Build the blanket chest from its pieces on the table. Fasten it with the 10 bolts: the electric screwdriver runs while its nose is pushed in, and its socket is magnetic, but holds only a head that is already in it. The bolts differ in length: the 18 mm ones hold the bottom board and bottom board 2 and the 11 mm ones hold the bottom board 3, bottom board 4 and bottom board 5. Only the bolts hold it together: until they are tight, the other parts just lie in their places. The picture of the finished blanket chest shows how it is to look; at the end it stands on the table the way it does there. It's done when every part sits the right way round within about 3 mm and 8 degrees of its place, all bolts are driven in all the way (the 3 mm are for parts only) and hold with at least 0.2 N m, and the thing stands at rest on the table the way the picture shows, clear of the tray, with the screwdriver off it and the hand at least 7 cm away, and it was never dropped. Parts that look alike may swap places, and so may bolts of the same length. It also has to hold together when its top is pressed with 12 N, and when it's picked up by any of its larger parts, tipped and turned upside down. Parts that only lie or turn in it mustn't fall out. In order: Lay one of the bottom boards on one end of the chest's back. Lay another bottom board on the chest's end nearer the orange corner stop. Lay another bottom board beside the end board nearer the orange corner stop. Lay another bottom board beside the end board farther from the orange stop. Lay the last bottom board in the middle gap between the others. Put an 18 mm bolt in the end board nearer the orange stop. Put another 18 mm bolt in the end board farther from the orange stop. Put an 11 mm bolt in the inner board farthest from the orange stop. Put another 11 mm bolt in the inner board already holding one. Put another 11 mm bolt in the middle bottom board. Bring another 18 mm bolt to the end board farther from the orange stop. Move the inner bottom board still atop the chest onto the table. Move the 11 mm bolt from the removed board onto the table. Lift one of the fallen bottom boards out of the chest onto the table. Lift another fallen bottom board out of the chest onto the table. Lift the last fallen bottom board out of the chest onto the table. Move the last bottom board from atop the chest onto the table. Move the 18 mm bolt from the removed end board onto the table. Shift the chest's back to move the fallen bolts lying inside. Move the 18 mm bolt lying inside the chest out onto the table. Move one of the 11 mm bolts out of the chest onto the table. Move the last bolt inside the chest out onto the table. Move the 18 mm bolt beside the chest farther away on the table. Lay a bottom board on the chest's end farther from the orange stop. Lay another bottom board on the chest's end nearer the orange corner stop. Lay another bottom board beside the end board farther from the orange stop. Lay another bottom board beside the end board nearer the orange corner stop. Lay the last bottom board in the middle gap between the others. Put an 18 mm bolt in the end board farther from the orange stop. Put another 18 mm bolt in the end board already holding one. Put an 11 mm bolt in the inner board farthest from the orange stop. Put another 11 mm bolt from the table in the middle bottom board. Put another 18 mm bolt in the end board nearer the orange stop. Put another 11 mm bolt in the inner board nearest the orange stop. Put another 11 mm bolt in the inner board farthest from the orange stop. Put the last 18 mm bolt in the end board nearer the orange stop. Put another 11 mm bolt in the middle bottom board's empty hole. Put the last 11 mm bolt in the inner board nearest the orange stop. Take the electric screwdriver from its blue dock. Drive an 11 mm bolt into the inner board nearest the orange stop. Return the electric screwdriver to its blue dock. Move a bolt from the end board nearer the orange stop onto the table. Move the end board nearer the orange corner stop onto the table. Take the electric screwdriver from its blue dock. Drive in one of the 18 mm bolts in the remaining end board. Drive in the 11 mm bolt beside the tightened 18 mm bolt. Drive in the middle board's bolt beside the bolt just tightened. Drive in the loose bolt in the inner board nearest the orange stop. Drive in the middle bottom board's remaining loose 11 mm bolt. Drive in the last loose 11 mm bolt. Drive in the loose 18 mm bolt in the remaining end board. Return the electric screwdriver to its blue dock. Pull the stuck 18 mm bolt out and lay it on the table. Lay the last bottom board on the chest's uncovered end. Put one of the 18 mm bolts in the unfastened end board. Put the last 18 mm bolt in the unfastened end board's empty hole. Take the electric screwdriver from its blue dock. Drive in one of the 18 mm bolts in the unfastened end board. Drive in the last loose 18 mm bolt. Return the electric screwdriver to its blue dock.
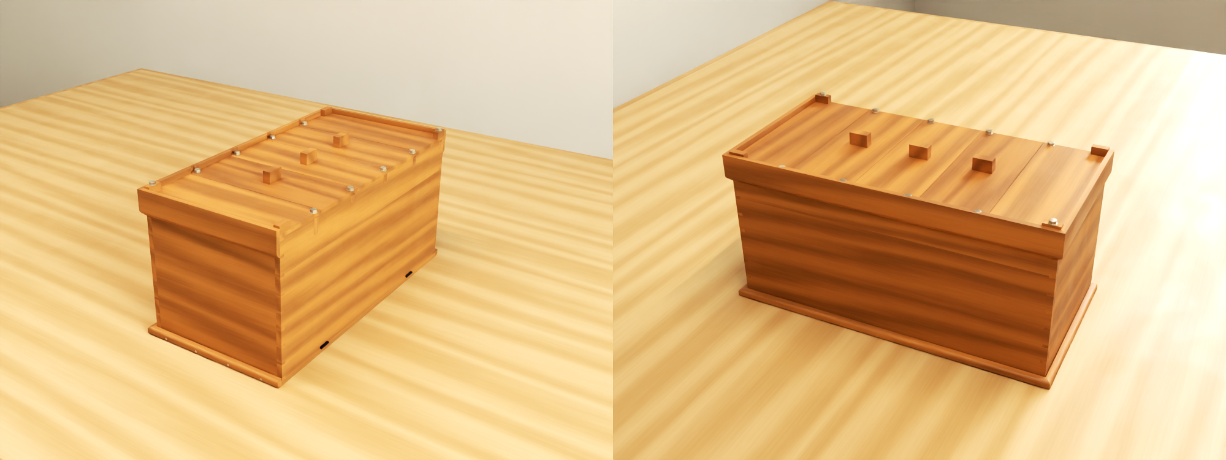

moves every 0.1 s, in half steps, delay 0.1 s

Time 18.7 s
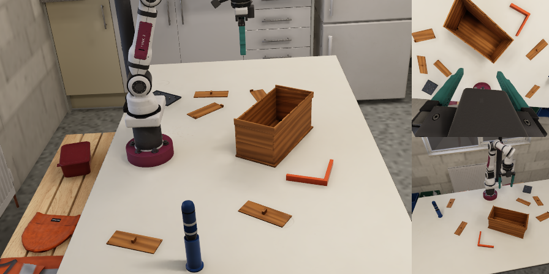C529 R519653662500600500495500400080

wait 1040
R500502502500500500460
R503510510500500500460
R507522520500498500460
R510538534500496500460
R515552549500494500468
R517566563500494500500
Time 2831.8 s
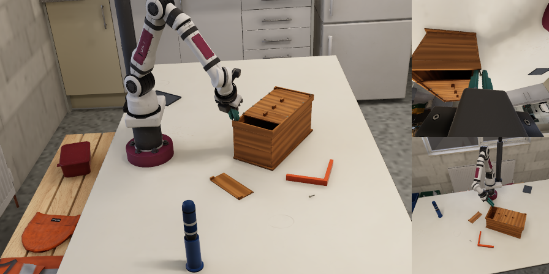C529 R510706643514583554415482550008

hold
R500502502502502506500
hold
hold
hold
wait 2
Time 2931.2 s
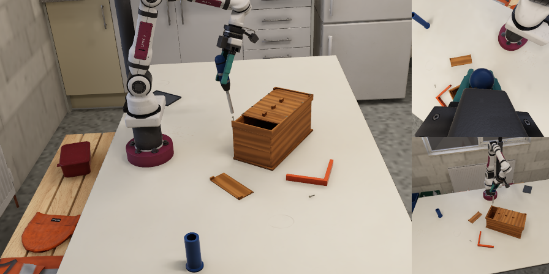C529 R500673643467591477469513594033

R498500506506550496500
R498500506508550496500
R500500506508546496500
R500500506506542496500
R500498504504532498500
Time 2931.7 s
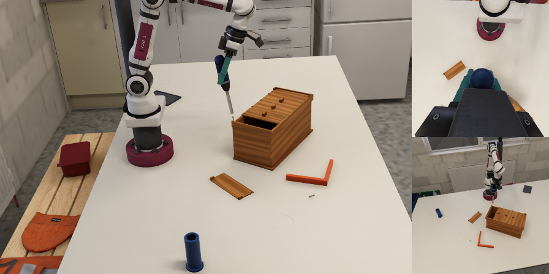C529 R500673644465593497510507599033

R500498504504522498500
R502498502502512500500
hold
hold
hold
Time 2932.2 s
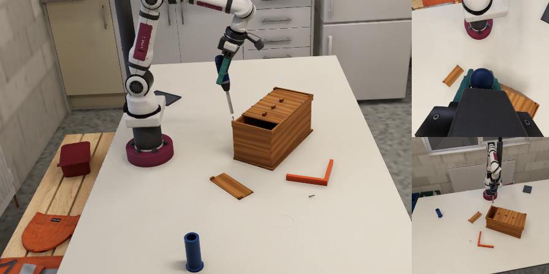C529 R500673645466594506528504596033

hold
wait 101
R500502500500500498500
R498504500
R498508500
R498510498500500498500
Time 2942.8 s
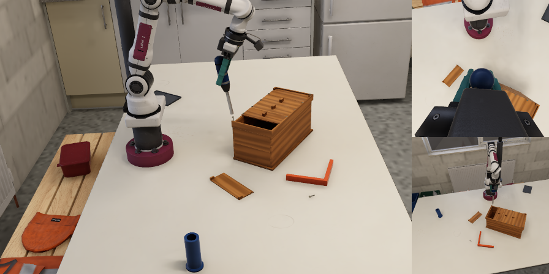C529 R500674645467594506527504596033

R500508498
hold
R502502500
R502504500
R502504500
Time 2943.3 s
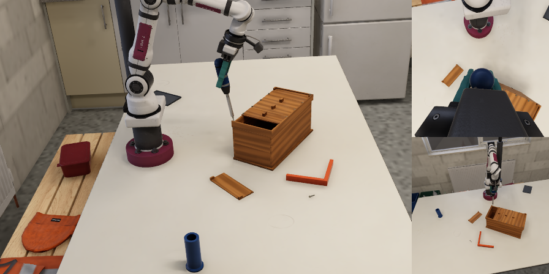C529 R500676645467594506527504596033

R500502500
R498502500
R498502500
hold
hold
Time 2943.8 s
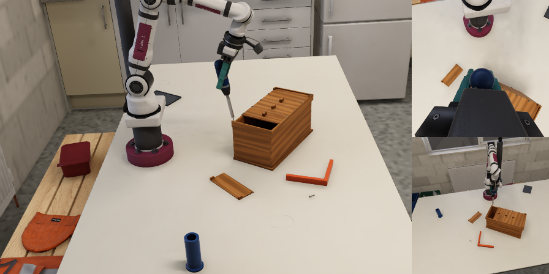C529 R500677645468595506527503596033

hold
hold
hold
hold
hold
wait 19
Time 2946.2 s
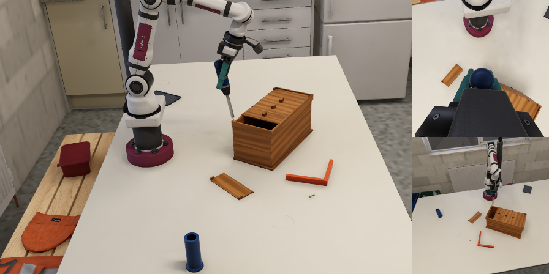C529 R500677645468595506527504596033

hold
hold
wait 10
R500498500500498502500
R500498500500494502500
R500500500498486502500
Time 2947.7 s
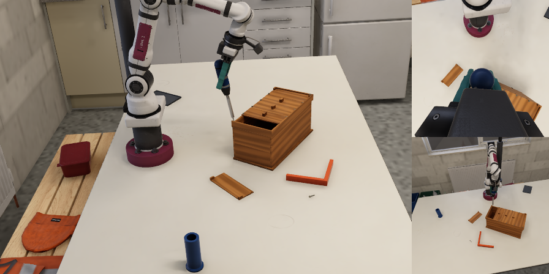C529 R500677645468595505527504596033

R498500498498480502500
R500500498498476502500
R500500496496474504500
R500500496496472504500
R500500496498472502500
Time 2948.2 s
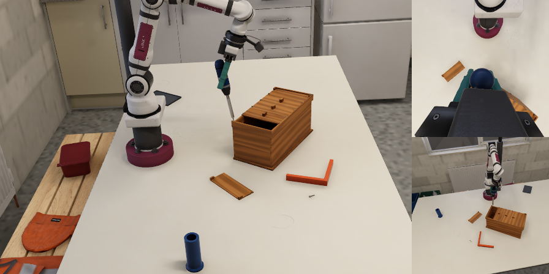C529 R500677644466594496509507599033

R500500498496472502500
R500500498496472502500
R500500496496472502500
R500500496498472504500
R502498496496472504500
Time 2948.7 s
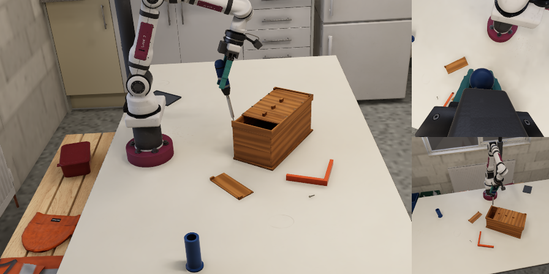C529 R500677643466593483484512598033

R502498498496472504500
R502498498496472504500
R502498496498472502500
R502500496498472502500
R502500496496472502500
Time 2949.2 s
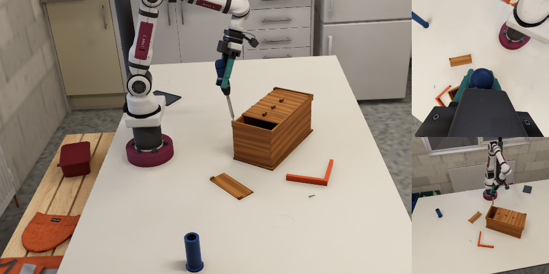C529 R500676643470591471459515590033

R502500498496472502500
R502500498496472502500
R502500498496472504500
R504500498496472504500
R504500498496472504500
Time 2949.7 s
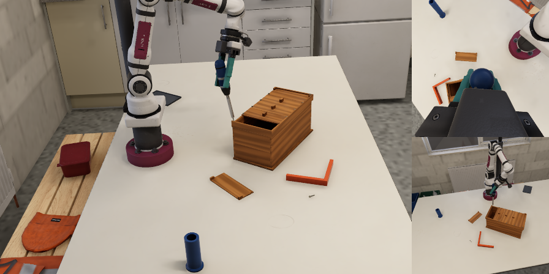C529 R501676642477589460437518576033

R502500498498472502500
R502500498498472502500
R504500498496472502500
R504500500496472504500
R504500498498472504500
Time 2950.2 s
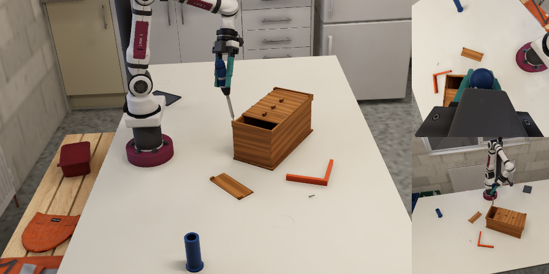C529 R501676641486586451420519557033

R504500498498472502500
R504500500496472502500
R504500500496474502500
R502500500498478502500
R502500500500486502500
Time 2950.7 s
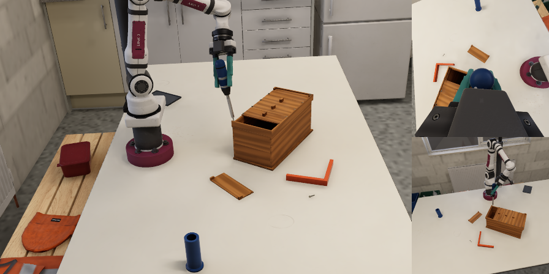C529 R502676641497584445408519534033

R502500500500490502500
hold
hold
hold
hold
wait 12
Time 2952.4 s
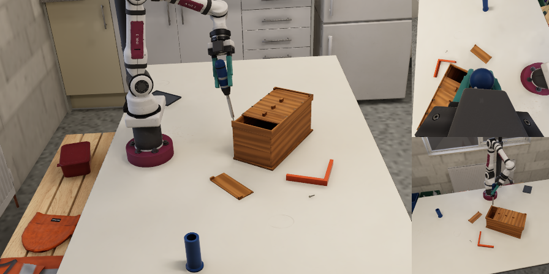C529 R502676641500583444405518526033

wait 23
R498500500
R498498500502502500500
hold
R498494500
R498490502500504500500
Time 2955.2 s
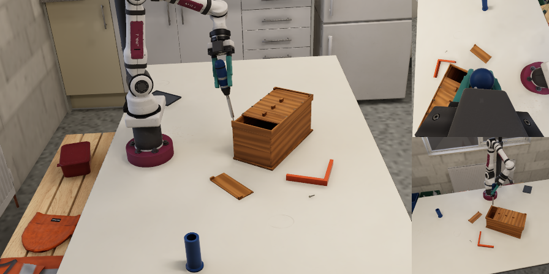C529 R502676641500584445405518527033

R496488502502512500500
R496488502504518500500
R494490504506528498500
R494490504506538496500
R494494504506546496500
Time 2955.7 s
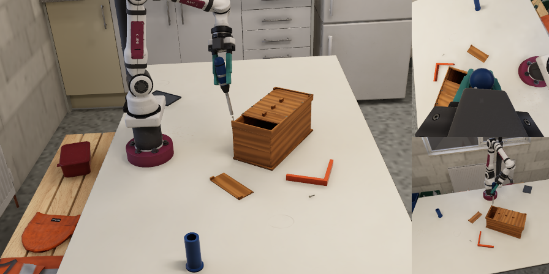C529 R501673641492586449412518543033

R494496502508550496500
R494496504508550496500
R494496504508550496500
R496498506508550496500
R496500506508550496500
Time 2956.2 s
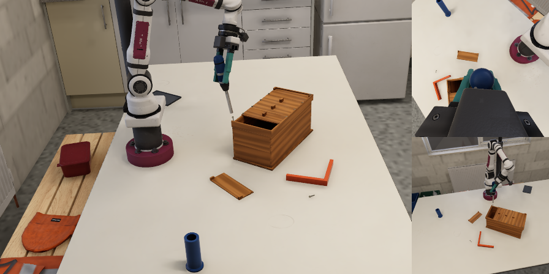C529 R500672642477589461436516575033

R496502506508550496500
R498500506508548496500
R498500506508548496500
R498500506508550494500
R498500506508550494500
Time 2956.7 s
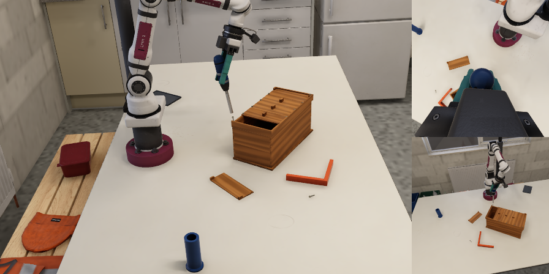C529 R499673644467592481477511597033

R500500508508548496500
R500500506506544498500
R500498504506540498500
R500498502504528498500
R502498502504518498500
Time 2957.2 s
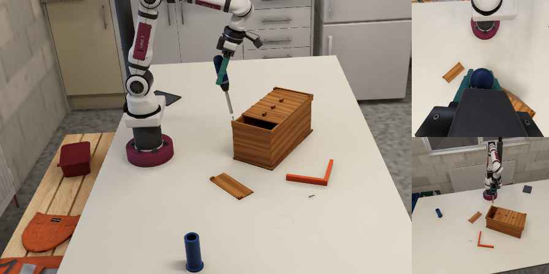C529 R499673645466594502519505598033

hold
R500498500500502500500
hold
hold
hold
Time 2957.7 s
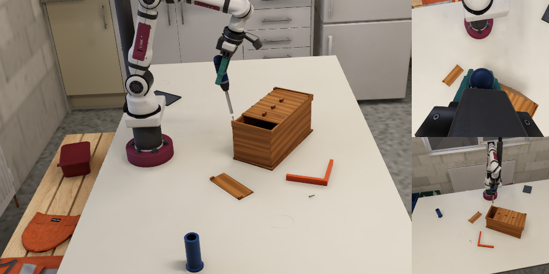C529 R499673645467594506527504596033

hold
hold
hold
hold
R500498500500502500500
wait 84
R500494496502498500500
R499490490502494498500
R498490472506486494500
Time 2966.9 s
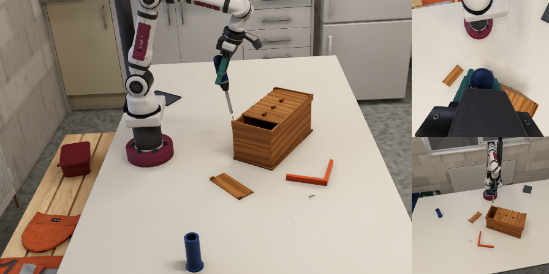C529 R499672645467594506527503596033

R497492452509478487500
R496498428511466483500
R493502410511458479500
R488504398511452477500
R484506391509448475500
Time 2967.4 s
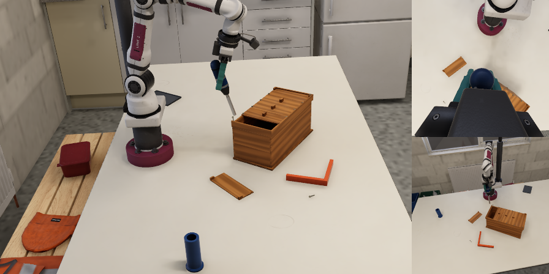C529 R499672631477597509504492600033

R484512389505446476500
R484514391499446476500
R482512391495448476500
R478510389493448478500
R478510387489446481500
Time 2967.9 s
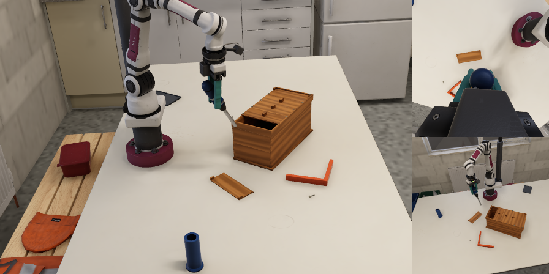C529 R494674603496600507456492590033

R480512387485446481500
R482512389481446483500
R482510389479446485500
R482510387477446489500
R482510385473448491500
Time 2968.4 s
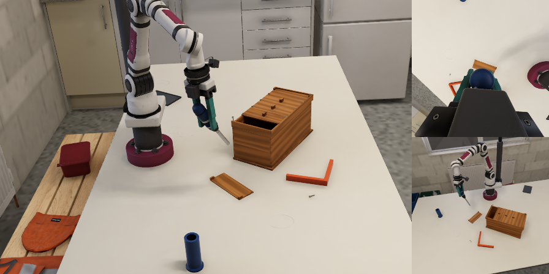C529 R489678574511599497420511559033

R484510387472448494500
R484508387470448496500
R482506385466450500500
R480506383464452504500
R480506383464452508500
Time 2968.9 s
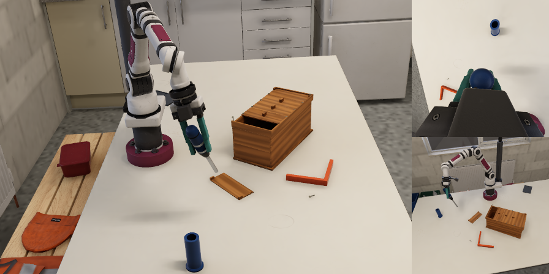C529 R483681542521595479403523507033

R480508383464452510500
R480512387465454514500
R480514395465458516500
R483514415471466516500
R486514435477476511500
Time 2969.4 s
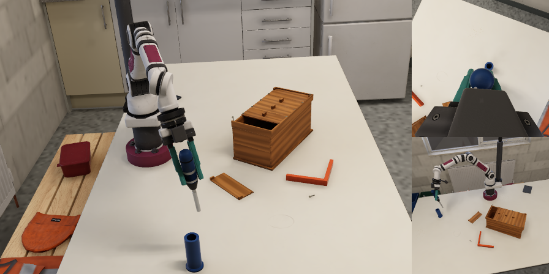C529 R478684515523590463406510466033

R494514460484486507500
R497510482492492504500
R500504494
hold
hold
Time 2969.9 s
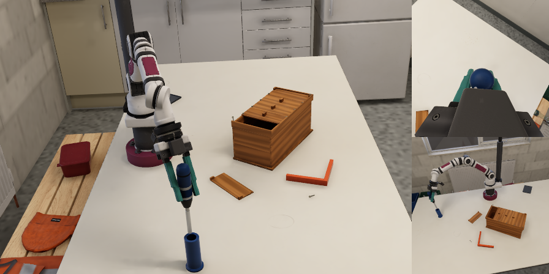C529 R476687506522587456411499454033

hold
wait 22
R500500500
R502508500
R500518500
R500532500
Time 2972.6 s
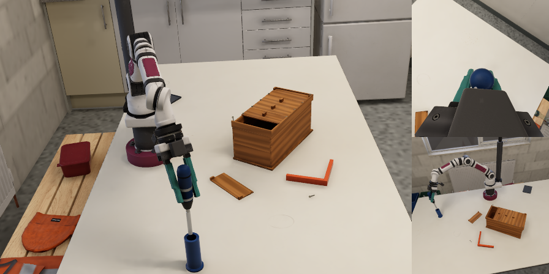C529 R476689505522587455411499454033

R498546498
R500556498
R500564500
R502566502
R502562502
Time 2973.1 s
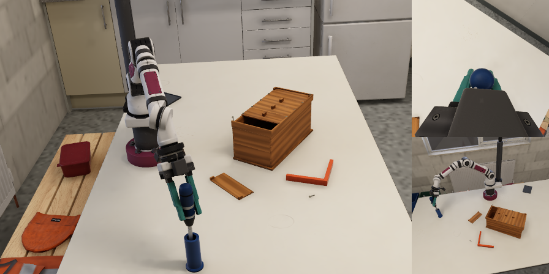C529 R476703505522587456411499454033

R502550502
R500534502
R500522502
R500512500
R500506500
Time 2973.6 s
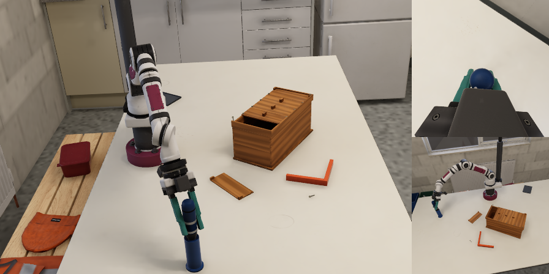C529 R477713505522587456411499454033

hold
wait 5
R500500500500500500527
hold
hold
hold
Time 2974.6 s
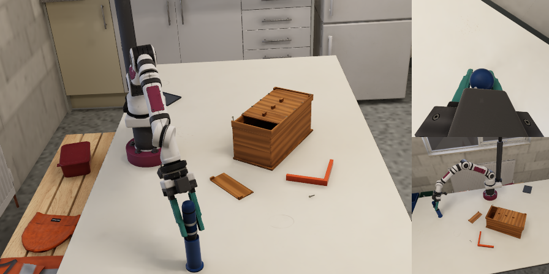C529 R476714505522587456411499454043

hold
hold
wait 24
R498492504
R495482510
R489462521
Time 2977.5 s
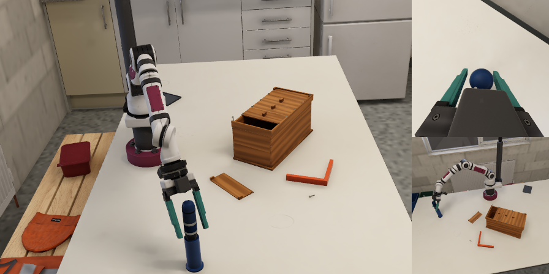C529 R476713505522587456411499454060

R484442533502500498460
R485434547506504494460
R489436557509506489460
R504452572517510481500
R521470585527514475500
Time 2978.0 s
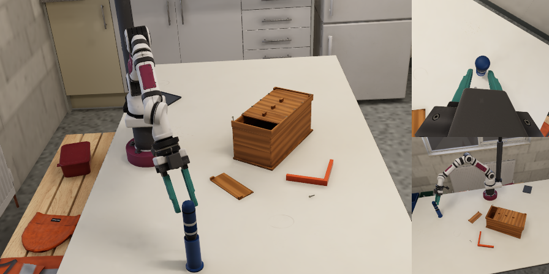C529 R473700515525587457410504456029

R531484598532518470500
R536490608536518470500
R536494614537518474500
R536496614537516478500
R534498612537514482500
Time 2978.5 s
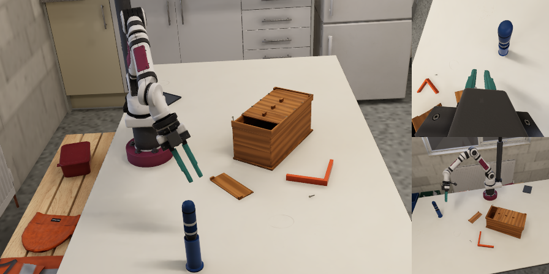C529 R480695541541588475409535475018

R534500612537514486500
R534500614538514490500
R534498614538512492500
R534496612538512494500
R534496612538512496500
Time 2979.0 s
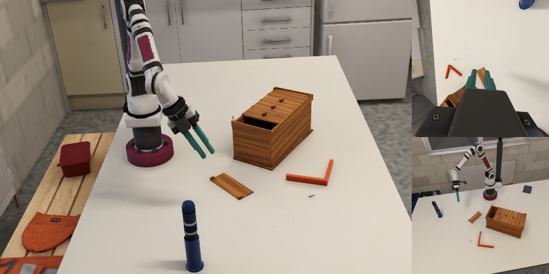C529 R489694570549587495413549501018

R534496612536512498500
R534496612536512500500
R532500612538512504500
R532504612540512506500
R532508612540512508500
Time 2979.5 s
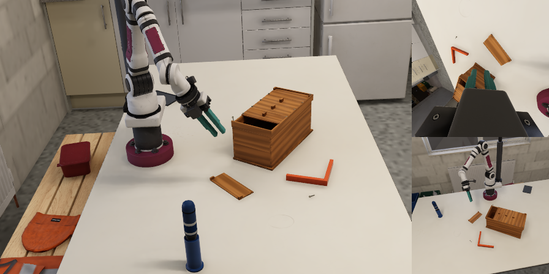C529 R498693598550585516415545526018

R530512617543514512500
R528518619543514518500
R528522619545514522500
R526520605543514522500
R523516587537512522500
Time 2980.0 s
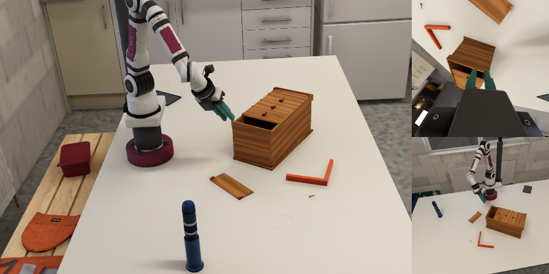C529 R506697628542582540415520549018

R515512561529508518500
R508510538521506515500
R503506518
R502502508504502502500
hold
